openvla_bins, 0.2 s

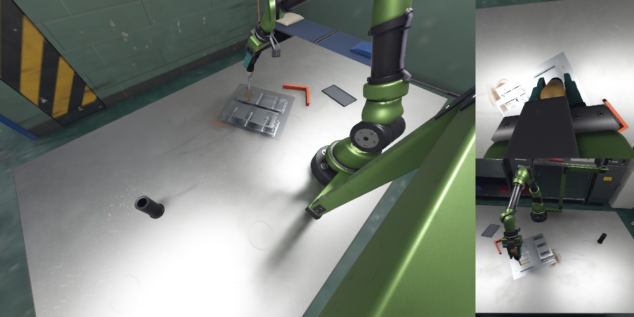R 53 -427 704, -31 23 92, 66 -65 38, 37. Camera 531, 0 -52 -85

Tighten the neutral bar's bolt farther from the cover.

128 128 128 128 128 128 75
